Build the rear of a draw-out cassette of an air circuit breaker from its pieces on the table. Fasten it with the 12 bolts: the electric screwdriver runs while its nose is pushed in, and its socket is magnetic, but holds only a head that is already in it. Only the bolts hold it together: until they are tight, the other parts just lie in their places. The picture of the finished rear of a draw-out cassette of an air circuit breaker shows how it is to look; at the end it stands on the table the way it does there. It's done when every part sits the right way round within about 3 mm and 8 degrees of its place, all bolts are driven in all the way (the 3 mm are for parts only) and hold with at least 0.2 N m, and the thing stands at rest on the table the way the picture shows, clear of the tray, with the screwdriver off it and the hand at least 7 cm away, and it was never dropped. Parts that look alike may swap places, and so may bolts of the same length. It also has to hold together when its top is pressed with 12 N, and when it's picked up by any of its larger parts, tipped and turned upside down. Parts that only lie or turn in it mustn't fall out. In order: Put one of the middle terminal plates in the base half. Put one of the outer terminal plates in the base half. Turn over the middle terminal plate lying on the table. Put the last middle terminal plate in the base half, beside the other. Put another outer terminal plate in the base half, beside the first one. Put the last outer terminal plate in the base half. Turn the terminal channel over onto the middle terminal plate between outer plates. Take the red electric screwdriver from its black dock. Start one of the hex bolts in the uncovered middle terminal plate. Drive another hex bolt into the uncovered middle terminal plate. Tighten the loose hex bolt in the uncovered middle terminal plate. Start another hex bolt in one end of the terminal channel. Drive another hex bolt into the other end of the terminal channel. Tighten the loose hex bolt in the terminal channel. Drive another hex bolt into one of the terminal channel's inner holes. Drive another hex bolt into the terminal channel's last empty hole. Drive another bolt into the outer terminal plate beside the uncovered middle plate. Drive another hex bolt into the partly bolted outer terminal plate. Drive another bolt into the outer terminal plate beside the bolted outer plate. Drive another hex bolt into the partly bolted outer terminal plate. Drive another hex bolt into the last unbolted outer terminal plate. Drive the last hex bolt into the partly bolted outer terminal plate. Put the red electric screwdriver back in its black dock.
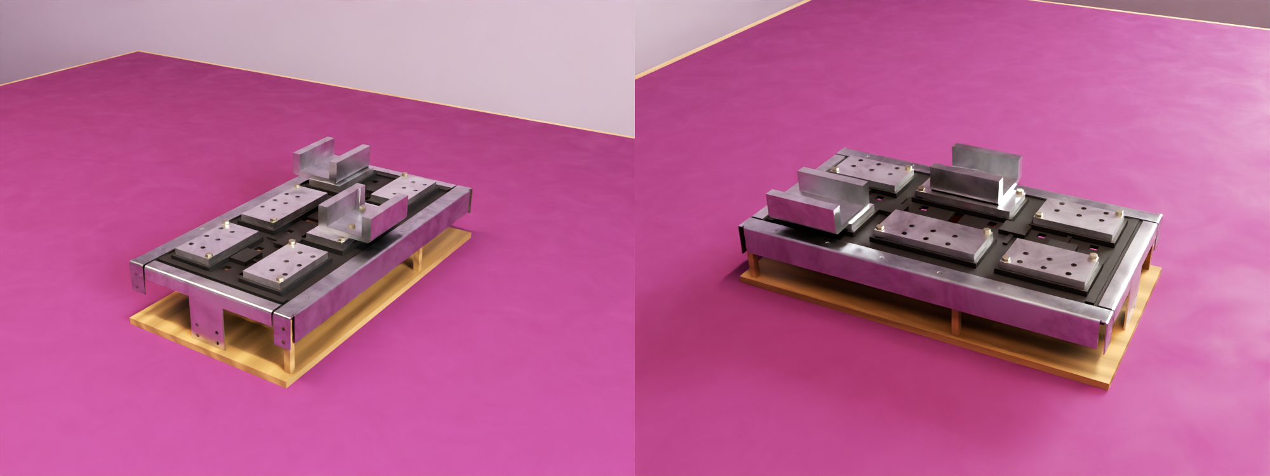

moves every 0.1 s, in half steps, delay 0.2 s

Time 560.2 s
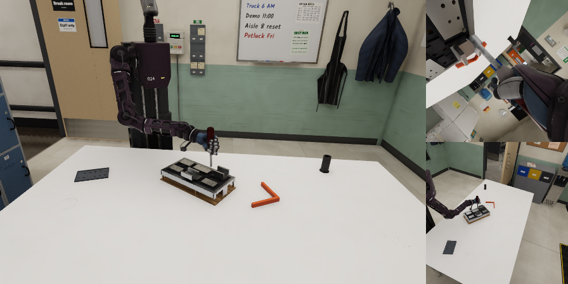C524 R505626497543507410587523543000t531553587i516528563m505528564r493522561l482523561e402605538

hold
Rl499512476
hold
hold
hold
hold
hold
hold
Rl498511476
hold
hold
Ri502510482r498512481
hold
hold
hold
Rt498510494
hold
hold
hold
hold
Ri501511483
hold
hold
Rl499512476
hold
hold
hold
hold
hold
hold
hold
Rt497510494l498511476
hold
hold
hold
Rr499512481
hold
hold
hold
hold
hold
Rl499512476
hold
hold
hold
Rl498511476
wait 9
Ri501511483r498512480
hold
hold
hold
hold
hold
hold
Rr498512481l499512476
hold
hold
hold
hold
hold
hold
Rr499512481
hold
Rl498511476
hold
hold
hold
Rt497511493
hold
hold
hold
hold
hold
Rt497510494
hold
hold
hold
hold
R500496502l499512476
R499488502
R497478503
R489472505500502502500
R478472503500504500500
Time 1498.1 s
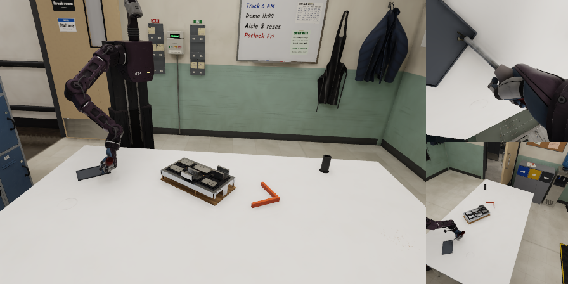C524 R375657499437540433564576485000t530553587i516529560m505528560r492524556l482524554e341576546

Rl499510484
hold
hold
hold
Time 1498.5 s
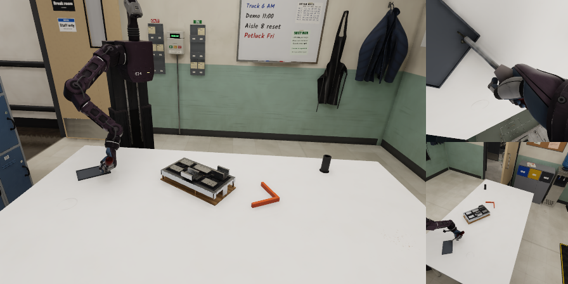C524 R374657500437540433564576485000t530553587i516529560m505528560r493524556l482524554e341576546

Ri502509485
R502494501
R504490501
R508484500i501509485
R511480502
R514476505
R516474506
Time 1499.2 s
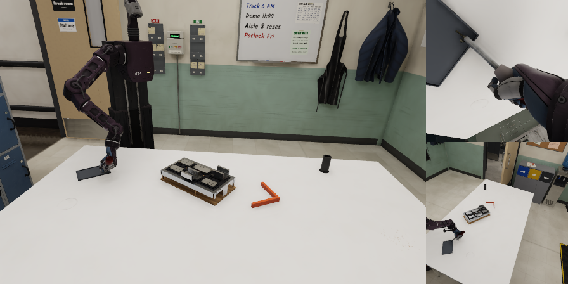C524 R375656500437540433564576485000t530553587i517529560m505528560r493524556l482524554e341575546

R514478507
hold
R503494503m499511490
hold
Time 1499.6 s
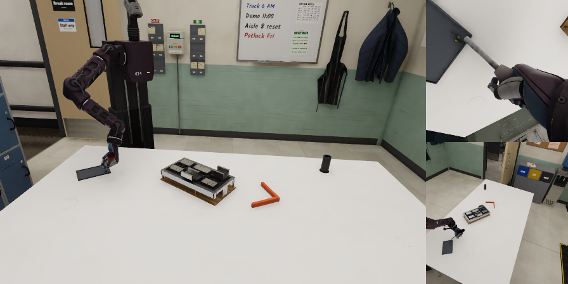C524 R377652500438540433564576485000t530553587i517529560m505528560r493524556l482524554e341573545

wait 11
Rl500511484
hold
hold
hold
hold
Rm500511490
hold
hold
hold
Ri501509484
hold
hold
Rl499510484
hold
hold
hold
hold
hold
hold
hold
R500504500502498501500
R498512499507498504500
R498520499510500506500
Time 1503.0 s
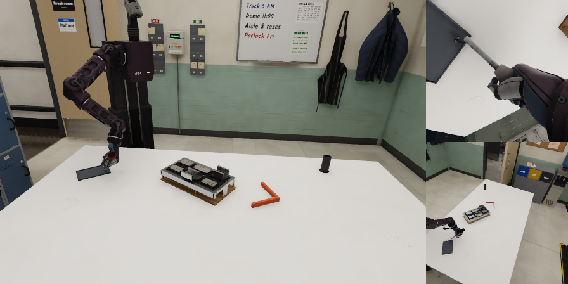C524 R378651500437540433564576485000t530553587i516529560m505528560r493524556l482524554e341573545

R499522496512500505500
R499524494512500507500
R499522494512500507500
R497524495512500507500
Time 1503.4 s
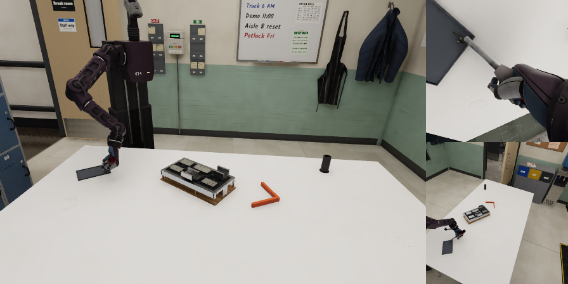C524 R377656499436541435560579491000t530553587i516529560m505528560r493524556l482524554e343575545

R496524493512500505500
R499524496514500507500
R500522498517500510500
R500522502519500512500
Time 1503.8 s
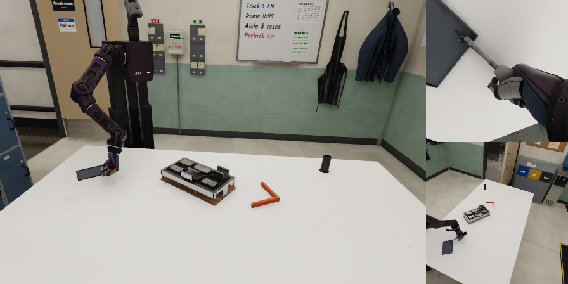C524 R376661497433543439555583498000t530553587i516529560m505528560r493524556l482524554e349578546

R501522504522498513500r499512490
R506518509519492510500
R511514514512486507500
R514510517508484506500
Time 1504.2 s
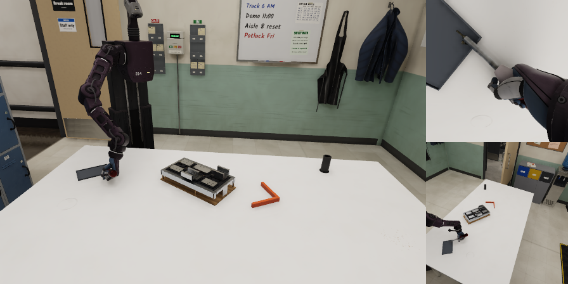C524 R376667498430544444547588511000t530553587i516529560m505527560r493524557l482524554e356581546

R513508520508484506500
R510504514505488503500r499511489
Ri501509485
R500498502
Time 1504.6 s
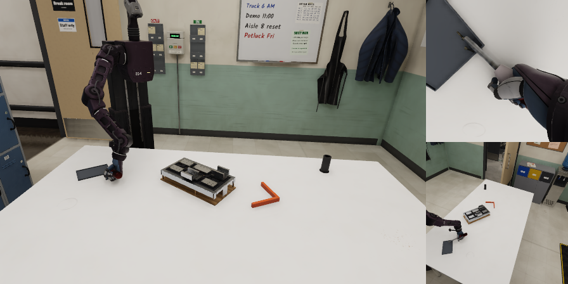C524 R379669501434545440541589522000t530553587i516529560m505528560r493524557l482524554e360583547

Rl500511484
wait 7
Rr498511489
hold
hold
hold
Rl499510484
hold
hold
hold
hold
hold
Rr499511489
R500496500
R500494498
R500494498
R500492498
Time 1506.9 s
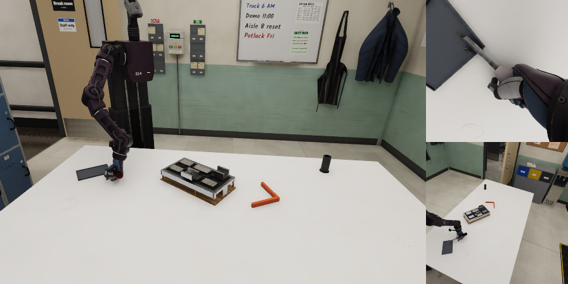C524 R379669501435545439540589523000t530553587i516529560m505528560r493524556l482524554e360583547

hold
R500496500500502498500
Rm499510490
R499500502
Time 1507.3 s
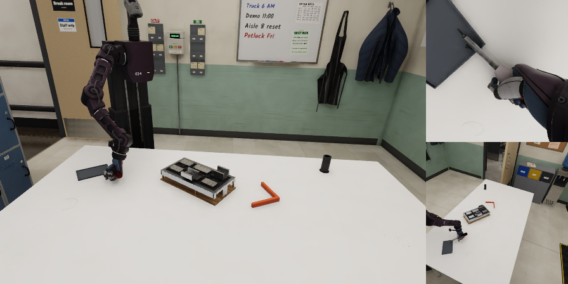C524 R379668500435545439541589522000t530553587i516529560m505528560r493524556l482524554e359582547

R499502504500500500500
R499502504
R499500506l500511484
R497500507
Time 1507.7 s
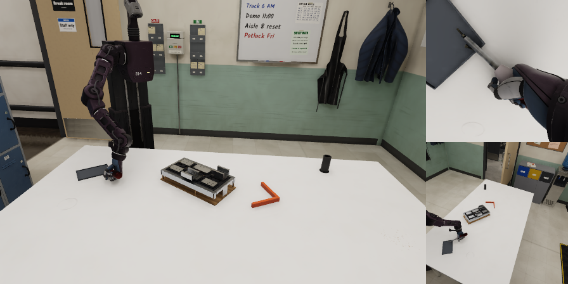C524 R378669500434545440541589522000t530553587i516529560m504527560r493524556l482524554e359583547

R492498508500504498500m500511490e497494497
R487498507500506498500
R487498505498508499500
R485498508498510500500
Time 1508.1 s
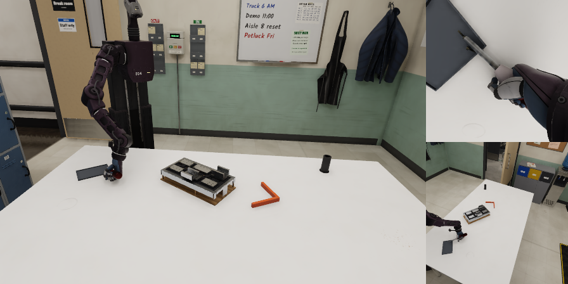C524 R378669501434545441541589522000t530553587i516529560m504527560r493524556l482524554e359582547

R487498507500510500500
R487498507500510498500
R487498507498510499500
R486498510498508499500
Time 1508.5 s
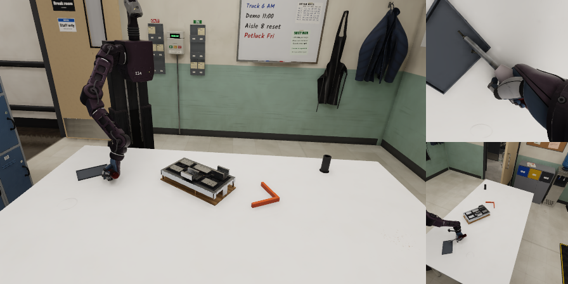C524 R375669502430545445542589519000t530553587i516529560m505527560r493524556l482524554e358582547

R491500506500506500500i501510486
hold
R500498502
R500498502498500499500
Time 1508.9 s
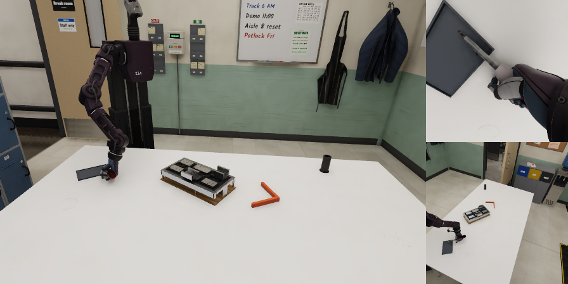C524 R372669503427545449543589517000t530553587i516529560m505527560r493524556l482524554e357582547

Rl499510484
hold
hold
hold
hold
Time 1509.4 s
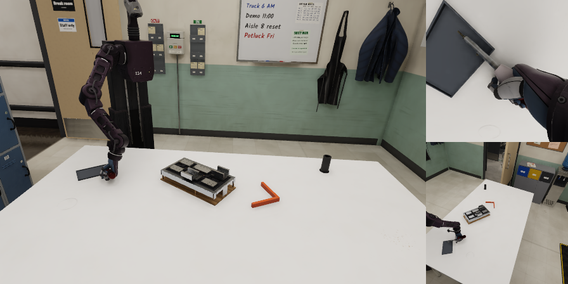C524 R372669503427545450543589517000t530553587i516529560m505527560r493525557l482524554e357582547

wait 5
Rl500510483
hold
hold
hold
Rr499512490
hold
hold
hold
R499498502r499511489
R497498505
R494498508
R492498510498502499500
R492498510
R494498510498502499500
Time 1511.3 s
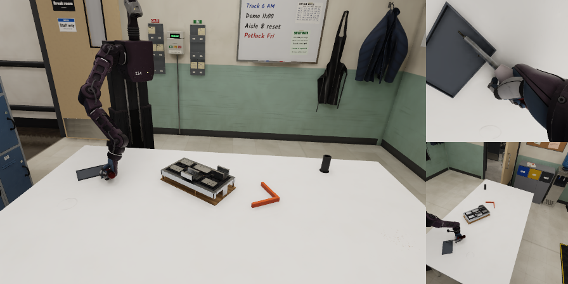C524 R371669504427545450543589517000t530553587i516529560m505527560r493524556l482524554e356582547

R494496510
R494498510500502498500
R494498510500502500500
R496498509
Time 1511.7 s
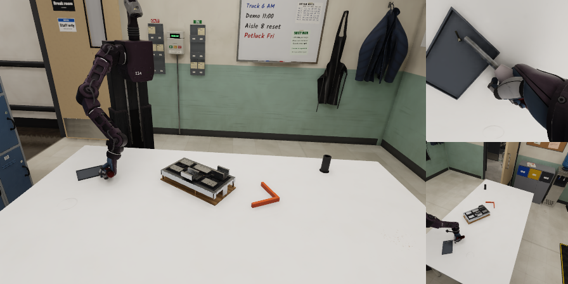C524 R370669506426545450544589516000t530553587i516529560m505527560r493524556l482524554e354581547

hold
R501498504498502499500
R500498502i502509485
hold
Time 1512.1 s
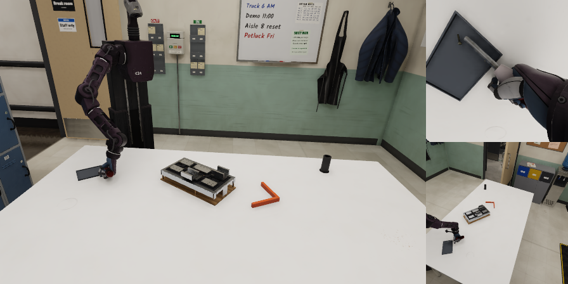C524 R369669507425545451543589516000t530553587i516529560m505527560r493524556l482524554e353581547

hold
Ri501509485
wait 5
Rr498511489
hold
hold
hold
hold
R502494501
R502488500
R506482499r499511489
R508476500
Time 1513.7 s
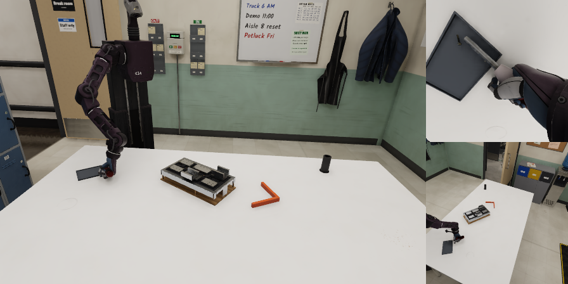C524 R369669507425545451544589515000t530553587i517529560m505527560r492524556l482524554e353581547

R513474501
R513474503
R509480504
R505488503
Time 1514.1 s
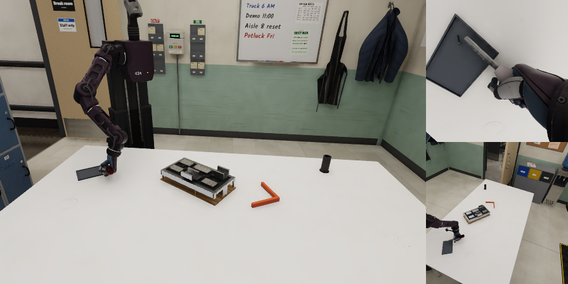C524 R370665506425545451544589515000t530553587i517529560m505527560r493524556l482524554e352579546

hold
Rm500511491
hold
hold
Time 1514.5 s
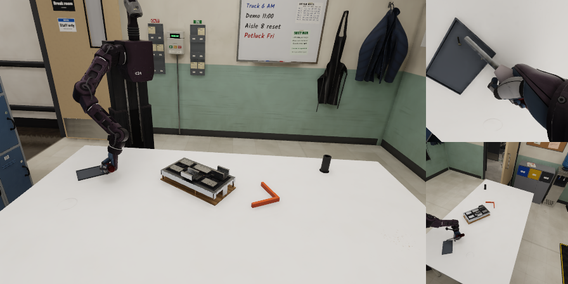C524 R371663506425545451544589515000t530553587i517529560m505528560r493524556l482524554e351578545

hold
hold
hold
hold
hold
Rm500510490
hold
hold
Rl500511484
hold
hold
hold
hold
Ri500509484m499511490
hold
hold
hold
Rl499510484
hold
hold
Ri501509485
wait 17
Ri502509484
hold
R501494506498500499500
R500490510493502497500
R504484516489506496500m500511490
R507480523485510495500
R511474528478512493500
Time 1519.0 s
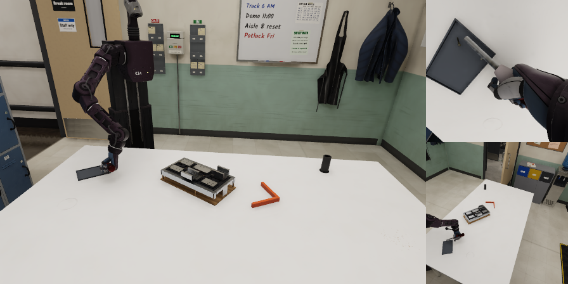C524 R372662507425544451544589513000t530553587i517529560m504527560r493524556l482524554e351577545

R512468534471514492500
R511464537469516491500i501509485e486486495
R511464538469516489500l500511484e494482491
R507466537468516487500e510464481
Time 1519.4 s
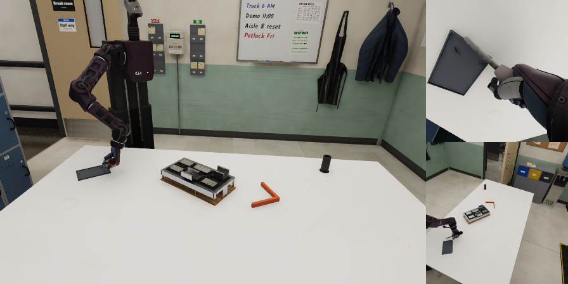C524 R373657512423540450548588496000t530553587i517529560m505528560r493524556l482524554e347576545

R502468536470518485500e530446472
R492472527474520484500e527444475
R482478519481520482500e505460486
R471490507493520479500
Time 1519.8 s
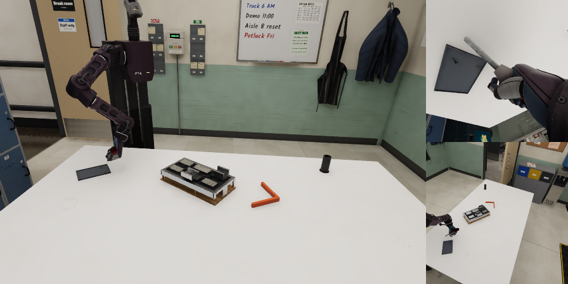C524 R374650519421536451554579471000t530553587i517529560m505528560r493524556l482524554e349569542

R460502497503518477500
R450514481513518476500
R444526470524516478500
R442532462530514480500
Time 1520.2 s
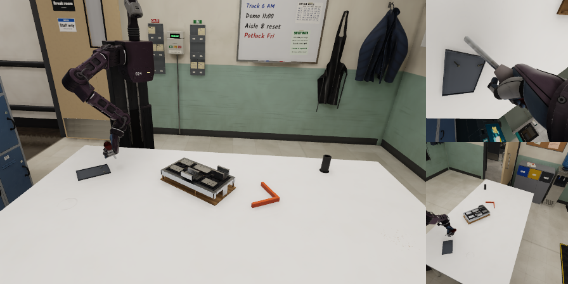C524 R369648520420544459559569458000t530553587i517529560m505528560r493524556l482524554e345563541

R441534460533512484500
R446532462532512486500
R453530466528510487500
R465524473522508489500i500509484
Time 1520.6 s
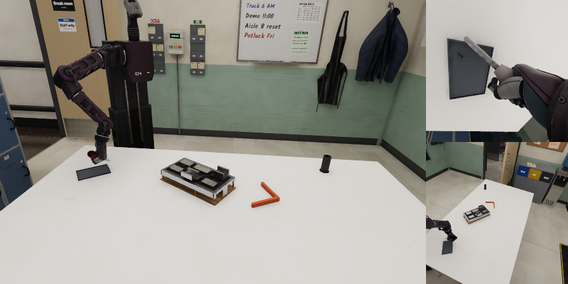C524 R357656514423560477564568465000t530553587i517529560m505528560r493524556l482524554e335560543

R475520481514506490500
R486520493507502494500l499510484
R494520499503500497500
R499514504
